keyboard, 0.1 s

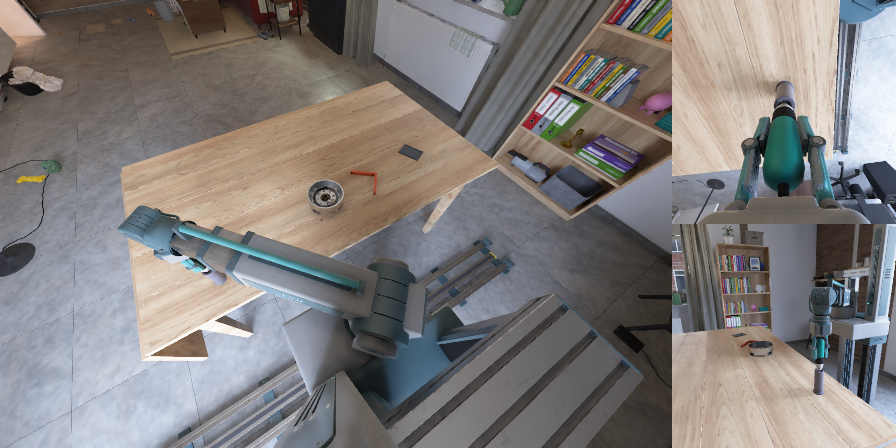R -443 671 267, -1 100 0, 39 1 -92, 34. Base. Camera 844, 0 85 52, 100 0 0

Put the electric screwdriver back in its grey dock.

> f2 x34
